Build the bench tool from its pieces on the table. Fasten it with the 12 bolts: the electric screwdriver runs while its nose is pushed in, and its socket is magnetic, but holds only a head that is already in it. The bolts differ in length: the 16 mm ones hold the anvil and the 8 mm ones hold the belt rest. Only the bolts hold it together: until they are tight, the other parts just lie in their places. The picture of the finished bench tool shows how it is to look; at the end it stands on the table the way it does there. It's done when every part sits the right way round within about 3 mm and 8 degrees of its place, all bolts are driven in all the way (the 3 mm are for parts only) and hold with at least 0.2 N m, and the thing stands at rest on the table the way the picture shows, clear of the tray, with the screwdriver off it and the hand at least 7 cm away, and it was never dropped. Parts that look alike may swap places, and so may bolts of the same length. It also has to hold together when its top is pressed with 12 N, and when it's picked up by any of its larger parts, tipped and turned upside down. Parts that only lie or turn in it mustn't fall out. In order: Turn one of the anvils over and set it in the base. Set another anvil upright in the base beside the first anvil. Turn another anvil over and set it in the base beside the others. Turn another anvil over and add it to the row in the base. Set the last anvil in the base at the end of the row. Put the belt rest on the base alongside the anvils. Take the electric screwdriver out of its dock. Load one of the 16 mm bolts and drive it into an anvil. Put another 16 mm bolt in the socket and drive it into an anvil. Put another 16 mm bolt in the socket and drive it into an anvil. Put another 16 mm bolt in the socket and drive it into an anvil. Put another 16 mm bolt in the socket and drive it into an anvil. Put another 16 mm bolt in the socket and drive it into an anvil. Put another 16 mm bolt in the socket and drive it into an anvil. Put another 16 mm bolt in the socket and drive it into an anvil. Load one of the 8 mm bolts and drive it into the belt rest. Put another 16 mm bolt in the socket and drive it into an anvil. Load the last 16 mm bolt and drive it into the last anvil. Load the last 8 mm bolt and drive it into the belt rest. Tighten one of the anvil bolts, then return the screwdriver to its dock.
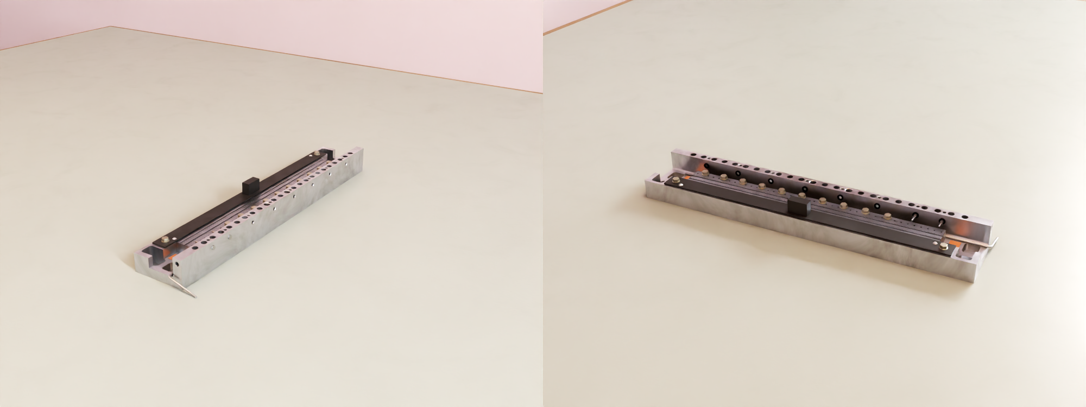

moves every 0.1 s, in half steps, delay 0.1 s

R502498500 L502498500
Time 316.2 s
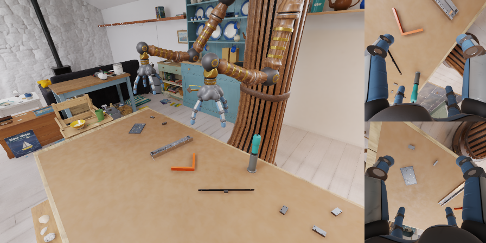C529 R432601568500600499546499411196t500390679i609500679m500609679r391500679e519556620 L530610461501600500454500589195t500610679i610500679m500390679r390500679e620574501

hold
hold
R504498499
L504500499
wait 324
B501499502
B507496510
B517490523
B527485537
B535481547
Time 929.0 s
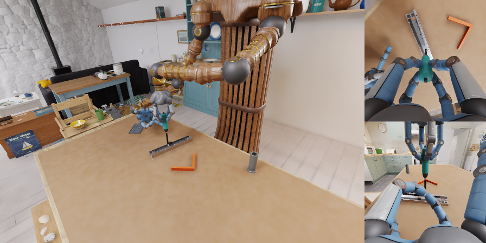C529 R442641513563500422445571456004t500489663i646500658m500512663r354500658e485611617 L464621485500600501582501443029t500525678i523501678m500476678r474500678e552542427

Lt496468479
Lt496468479r542502471
Lt496468479
Lt496468479
Lt496468479
Lt496468479r541501471
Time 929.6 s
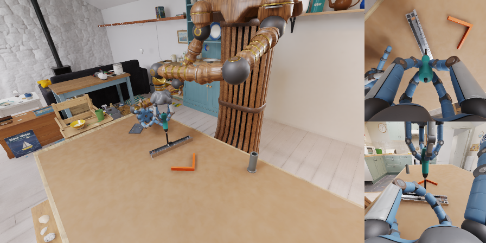C529 R442641513563500422445571456004t500489663i646500658m500512663r354500658e485611617 L464621485500600501582501443029t500525678i523500678m499476678r474501678e552542427

Lt496468479
Lt496468479r542501471
Lt496468479
Lt496468479
Lt496468479
Lt496468479
Lt496468479
Lt496468479
Lt496468479
Lt496468479
Lt496468478i463502473
Lt496468478
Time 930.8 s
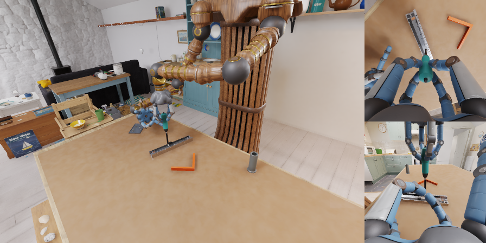C529 R442641513563500422445571456004t500489663i646500658m500512663r354500658e485611617 L464621485500600501582501443029t500525678i523500678m499476678r474501678e552542427

Lt496468479r541501472
Lt496468479
Lt496468479
Lt495468479i463503474r542501471
Lt495468479
Lt495468479
L502498500t495468479r541501472
L502502500t495468479
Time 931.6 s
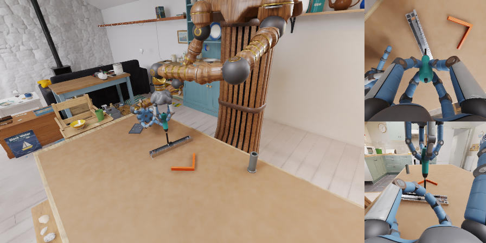C529 R442641513563500422445571456004t500489663i646500658m500512663r354500658e485611617 L464621485500600501582501443029t500525678i523500678m499476678r474501678e552542427

L504504499t495468479m503542469
L504504499t495468479r542500471
L504504499t495468479e498498500
L504502499t495468479
Lt495468479
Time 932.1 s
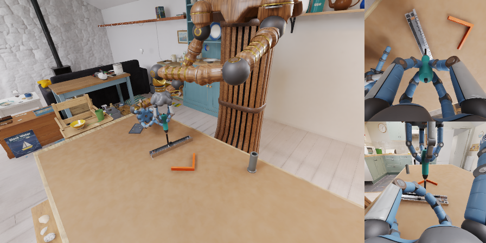C529 R442641513563500422445571456004t500489663i646500658m500512663r354500658e485611617 L465623485500600501582501443029t500525678i523500678m499476678r474501678e552543427

L502498500t495468479
L502500500t495468479
L502502502t495468479
Lt495468479
L504502501t495468479
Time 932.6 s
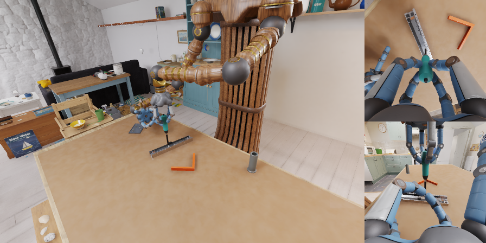C529 R442641513563500422445571456004t500489663i646500658m500512663r354500658e485611617 L464623485500600501582501443029t500525678i523500678m499476678r474501678e552543427

Lt495468479
Lt495468479
Lt495468479
Lt495468479
Lt495468479
Lt495468479
Lt495468479
Lt495468479
Lt495468479
Lt495468479
Lt495468479
Lt495468479
Lt495468479
Lt495468479
Lt495468479
Lt495468479i463504474
Lt495468479
Lt495468479
Lt495468479
Lt495468479
Lt495468479
Lt495468479
Lt495468479
Lt495468479
Lt495468479
Lt495468479
Lt495468479
Lt495468479
Lt495468479
Lt495468479
Lt495468479
Lt495468479
Lt495468479
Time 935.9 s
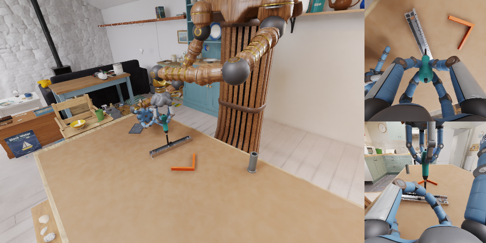C529 R442641513563500422445571456004t500489663i646500658m500512663r354500658e485611617 L464623485500600501582501443029t500525678i523500678m499476678r474501678e551543427

Lt495468479
Lt495468479
Lt495468479
Lt495468479
Lt495468479
L504500499t495468479
L504496499t495468478i463503474
L502494500t495468478
L502492500t495468478r542500470
Lt495468479
L502494500t495468478
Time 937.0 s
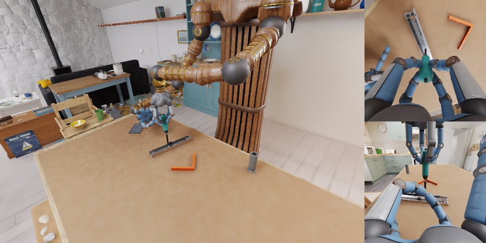C529 R442641513563500422445571456004t500489663i646500658m500512663r354500658e485611617 L464623485500600501582501443029t500525678i523500678m499476678r474501678e552543427

Lt495468479
L502498502t495468479
L502500502t495468479
L504502501t495468479
L504502499t495468479
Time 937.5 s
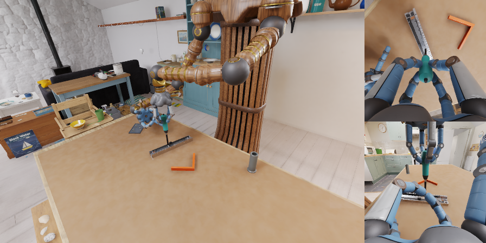C529 R442641513563500422445571456004t500489663i646500658m500512663r354500658e485611617 L464623485500600501582501443029t500525678i523500678m499476678r474500678e551543427

L504500499t495468479
L504498499t495468479
Lt495468479
Lt495468479
Lt495468479
Lt495468479
Rt500499500 Lt495468479
Rt500489507i496500503m500510507r504500503 Lt495468479
Rt500463518i485500511m500539519r515500511 Lt495468479
Rt500441520i473500517m500573520r527500517 Lt496468479
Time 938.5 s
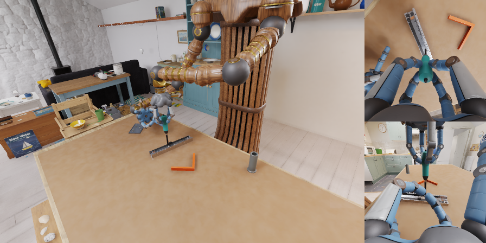C529 R442641513563500422445571456009t500486665i645500658m500514665r355500659e485611617 L464624485500600501582501443029t500525678i523500678m499476678r474500678e552543427

Rt500424509i470500517m500580509r530500517 Lt496468479
Rt500441499i478500511m500561497r522500511 Lt496468479
Rt500463494 Lt496468479
Lt496468479
Rt500495498 Lt496468479i463503475
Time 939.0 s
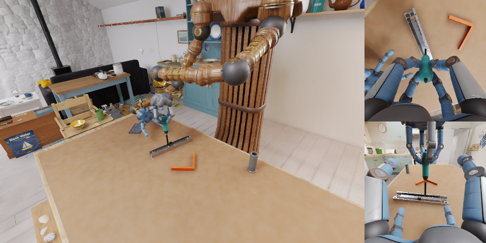C529 R442641513563500422445571456191t500395681i611500678m500606681r389500678e485611617 L464624485500600501582501443029t500525678i523500678m499476678r474500678e552543427

Rt500498499 Lt496468479r543501470
Rt500500499 Lt496468479
Lt496468479r542501470
Lt496468478i463502474m501543468
Lt496468478
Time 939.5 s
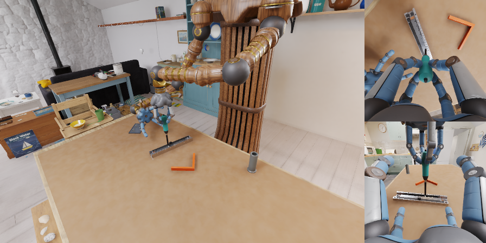C529 R442641513563500422445571456196t500390678i610500679m500609679r390500679e485611617 L464624485500600501582501443029t500525678i523501678m500476678r474501678e552543427

Rt500500501 Lt496468478
Lt496468478r541501471
R504498499t500506500i495500500m500496499r505500500 Lt496468478
R505498497t500505500 Lt496468478
R507498492t500507500i495500500m500491500r509500500 Lt496468478
R510498490t500503500i495500500m500495500r504500500 Lt496468478
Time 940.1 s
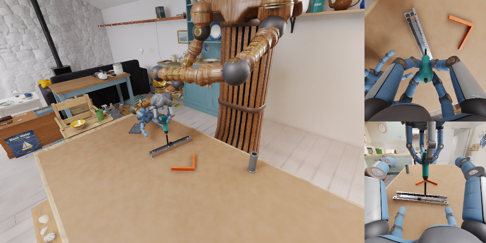C529 R442641512563500422445571456191t500395679i606500679m500605679r394500679e485611617 L464624485500600501582501443029t500525678i523500678m499476678r474501678e552543427

R514498487t500507500i491500500m500492500r508500500 Lt496468478
R517500484t500508500i490500500m500496500r504500500e497498497 Lt496468478
R517500484t500509500i489500500m500492500r508500500 Lt496468478
R515498485t500507500i490500500m500490500r511500500 Lt496468479
R517498482t500506500i489500500m500489500r511500500 Lt496468479
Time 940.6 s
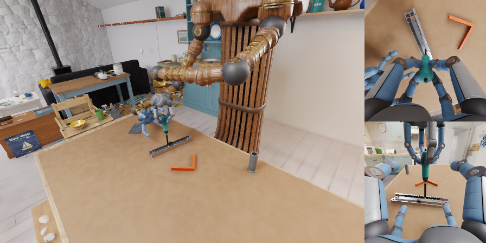C529 R445641509563500422445571456170t500406679i593500679m500595679r404500679e486612616 L464624485500600501582501443029t500525678i523500678m499476678r474501678e552543427

R517498482t500506500i490500500m500489500r511500500 Lt496468478
R515498483t500506500i489500500m500488500r511500500 Lt496468478
R515498485t500507500i495500500m500489500r511500500 Lt496468478
R517498484t500507500i493500500m500488500r511500500 Lt496468479
R517498484t500508500i490500500m500490500r511500500 Lt496468479m502543468r541500471
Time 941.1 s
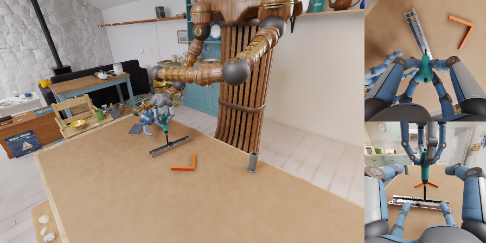C529 R448641504563500422445571456142t500416679i578500679m500577679r422500679e488613614 L464624485500600501582501443029t500525678i523500678m499476678r474501678e552543427

R517498484t500508500i488500500m500488500r512500500 Lt496468479i463503474
R517496484t500509500i488500500m500495500r510500500 Lt496468479r542500471
R517496484t500509500i488500500m500493500r512500500 Lt496468478
R519498484t500511500i489500500m500490500r505500500 Lt496468479
R519498484t500512500i488500500m500488500r508500500 Lt496468479
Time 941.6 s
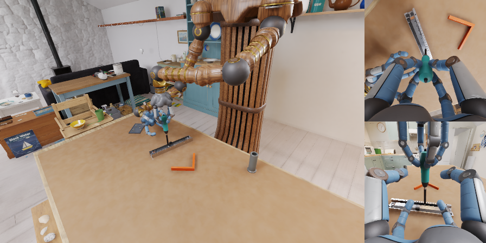C529 R452641499563500422445571456116t500430679i563500679m500565679r438500679e491614613 L464624485500600501582501443029t500525678i523500678m499476678r474501678e552543427

R517498484t500512500i494500500m500488500 Lt496468479
R517498482t500512500i492500500m500488500r511500500e495498495 Lt496468479
R518498480t500513500m500494500r507500500 Lt496468479
R522496477t500511500i495500500m500494500r506500500 Lt496468479
R529496471t500506500i494500500m500496500r506500500 Lt496468479
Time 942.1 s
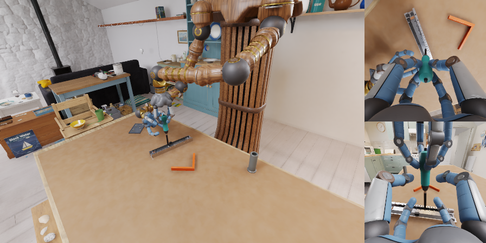C529 R456641494563500422445571456079t500449679i550500679m500548679r450500679e492615611 L464624485500600501582501443029t500525678i523500678m499476678r474501678e552543427

R532498467t500502499i497500499m500496499r504500499 Lt496468479
R530498467t500501499i496500499m500496499r504500499 Lt496468479
R523498475t500501500i498500500m500499500r502500500 Lt496468479
R517500482 Lt496468479
R510500492 Lt496468479
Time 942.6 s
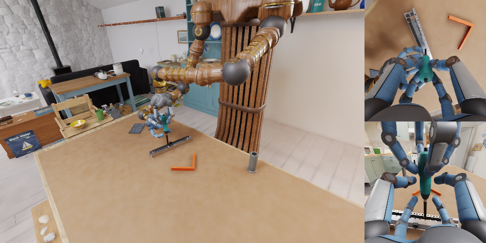C529 R463641486563500422445571455068t500456678i544500678m500543678r456500679e496617608 L464624485500600501582501443029t500525678i523500678m499476678r474501678e552543427

R507498496 Lt496468479
Lt496468479
Lt496468479
R502498502 Lt496468479
Re486494503 Lt496468479
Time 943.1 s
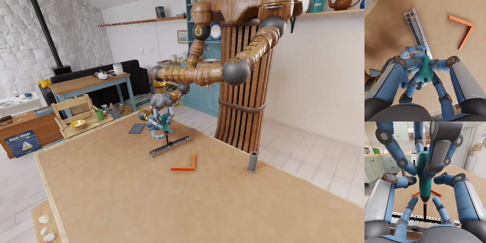C529 R464641485563500422445571456068t500456679i544500679m500543679r456500679e497617607 L464624485500600501582501443029t500525678i523500678m499476678r474501678e551543427

Rt500504500i496500500m500496500r505500500 Lt496468479
Rt500505500i495500500m500495500r506500500 Lt496468479
Rt500505500i495500500m500495500r506500500 Lt496468479
Rt500505500i495500500m500495500r506500500 Lt496468479
Rt500505500i495500500m500495500r506500500 Lt496468479
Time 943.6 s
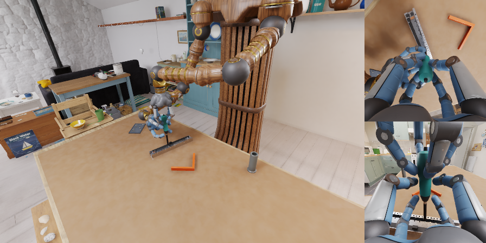C529 R464641485563500422445571456058t500461679i539500679m500539679r462500679e496617608 L464624485500600501582501443029t500525678i523500678m499476678r474501678e552543427

Rt500505500i495500500m500495500r506500500 Lt496468479
Rt500505500i495500500m500495500r506500500 Lt496468479
Rt500505500i495500500m500495500r506500500 Lt496468479
Rt500501500i498500500m500495500r506500500 L504498501t496468479
Ri500500499m500494500r506500500 Lt496468479
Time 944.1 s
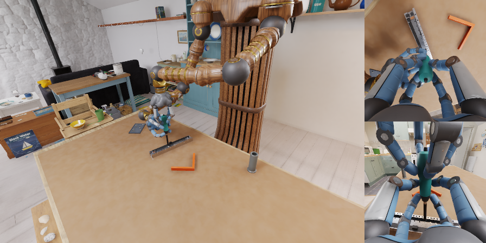C529 R464641485563500422445571456044t500468680i533500680m500531679r470500680e496617608 L464624485500600501582501443029t500525678i523500678m499476678r474501678e552543427

Rt500499499m500494500r501500499 Lt496468478r541500471
Rt500504498i495500498m500497498r505500497 Lt496468478
Rt500517493i477500490m500480489r523500488 Lt496468479
Rt500528486i462500479m500465477r538501476 Lt496468479
Rt500532480i457499471m499457469r545501467 Lt496468479r542501471
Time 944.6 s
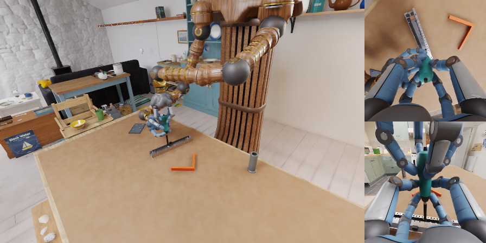C529 R464641485563500422445571456038t500470678i530501678m501527678r474499679e496617608 L464624485500600501582501443029t500525678i523500678m499476678r474501678e552543427

Rt500531481r544501468 Lt496468479
Rt500530482i459496473m498459471 Lt496468479
Rt500529482m497459471r542502470 Lt496468478r541501471
Lt496468478
Lt496468479
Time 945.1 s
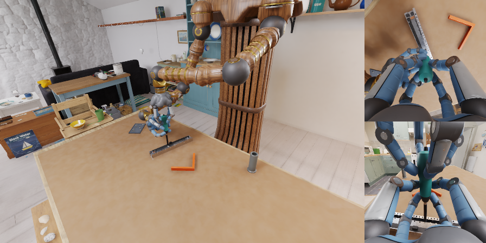C529 R464641485563500422445571455035t500471678i529502677m501526677r475499678e496617608 L464624485500600501582501443029t500525678i523500678m499476678r474501678e552543427

Lt496468479
Ri459495473m496459471 Lt496468479r542501471
Lt496468479
Rr542503470 Lt496468479
Ri459494473 Lt496468478r541501471
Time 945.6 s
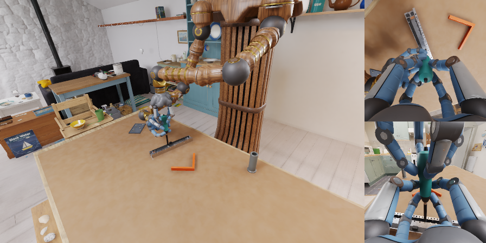C529 R464641485563500422445571455035t500471678i529502677m501526677r475499678e496617608 L464624485500600501582501443029t500525678i523500678m499476678r474501678e552543427

Lt496468478
Lt496468479
Rm495459471 Lt496468479
Rr542504470 Lt496468479r542501471
Ri459493472 Lt496468479
Lt496468479
Lt496468478r541501471
Ri459492472m494459470 Lt496468478
Rr542505470 Lt496468479
Lt496468479r542501471
Lt496468479
Lt496468479
Lt496468479r541501471
Ri459491472 Lt496468479
Rm493459470 Lt496468479
Rr542506469 Lt496468479r542501471
Lt496468479
Lt496468479
Ri460490472 Lt496468479r541501471
Lt496468479
Lt496468479
Rm492459470r543507469 Lt496468479r542501471
Lt496468479
Rm492459471 Lt496468479
Ri460489472 Lt496468479r541501471
Lt496468479
Lt496468479
Rr543508469 L504498499t496468479i463502475r542501471
R500500502m491459470 L504500499t496468479
R500502502 L504502499t496468479
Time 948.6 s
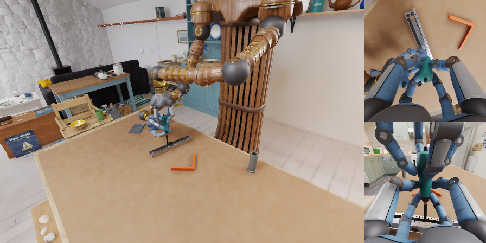C529 R464641485563500422445571456035t500471678i529502677m501526677r475499678e496617608 L464624485500600501582501443029t500525678i523500678m499476678r474501678e552543427

R500504502 L504502499t496468479
R500504502i460488473 L504502499t496468479
R500506502 L504502499t496468479
R500506502 L504502499t496468479
R501506504t500530482i460488472r543509469 L504502499t496468479
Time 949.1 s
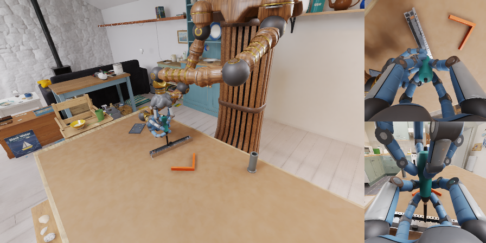C529 R464643484563500422445571456035t500471678i529502677m501526677r475499678e496617607 L464625485500600501582501443029t500525678i523500678m499476678r474501678e552544427

R501506504m490460471 L504504499t496468479
R500508502 L504506499t496468479m501543468r542501470
L504504499t496468479
Lt496468479r541501471
R500504502i460487473 L504502499t496468479
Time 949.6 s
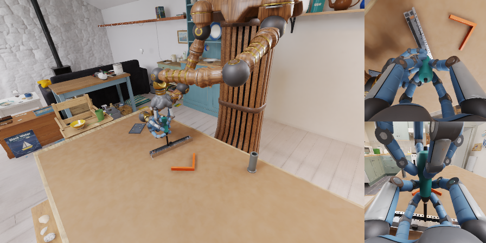C529 R464644484563500422445571455035t500471678i529501677m501526677r475499678e495617607 L464627485500600501582501443029t500525678i523500678m499476678r474501678e552545428

L504504499t496468479
Ri460487472r543510468 Lt496468479
R500504502 Lt496468479
Rm489460471 Lt496468479
R500506502r543510469 Lt496468479
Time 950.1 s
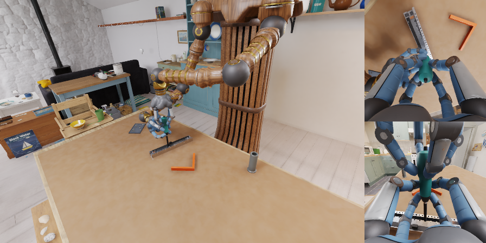C529 R465644484563499422445571455035t500471678i529501677m501526677r475499678e495617607 L464627485500600501582501443029t500525678i523500678m499476678r474501678e552545428

Ri460486472 L504504499t496468479
Lt496468479
Lt496468479
Rr542511469 Lt496468479
Rm488460471 Lt496468479
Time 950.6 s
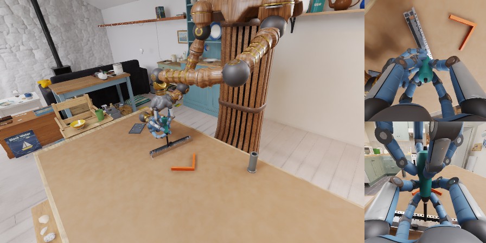C529 R465644484563499422446571455035t500471678i529501677m501525677r475499678e495617606 L464627485500600501582501442029t500525678i523500678m499476678r474501678e552545428

Lt496468479
R498506502 L502504500t496468479
Ri460486472r542511470 Lt496468479
Lt496468479
R500504502 Lt496468479
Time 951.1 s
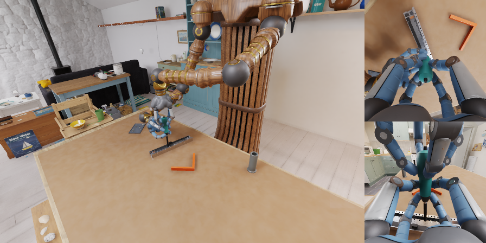C529 R464644484563499422446571455035t500471678i529501677m501525677r475499678e495617606 L464627485500600501582501442029t500525678i523500678m499476678r474501678e552545428

Ri460485472 Lt496468479
Rm487460471r542512469 Lt496468479
R500506502 Lt496468479
Rr542512470 Lt496468479
L504504499t496468479
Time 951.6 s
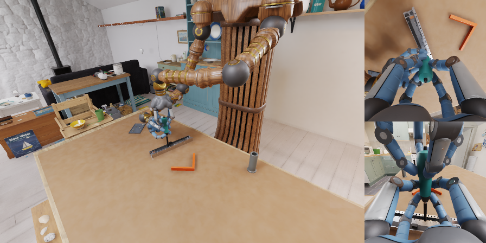C529 R464645484563499422446571455035t500471678i529501677m501525677r475499678e495617606 L464628485500600501582501442029t500525678i523500678m499476678r474501678e552545428

Rt501531481 Lt496468479
Lt496468479
Lt496468479
Lt496468479
Ri461484472 Lt496468479
